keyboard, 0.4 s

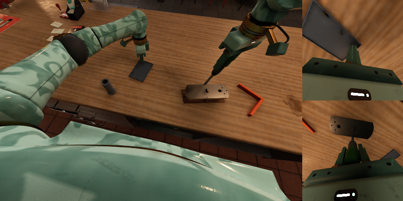R 268 291 282, -1 100 0, -92 0 -40, 35. L -58 465 487, 0 100 0, -12 0 99, 0. Base. Camera 488, 0 91 41, 100 0 0

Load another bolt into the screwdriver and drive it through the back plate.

R> f3 s1 x10 L> a2 f2 s2
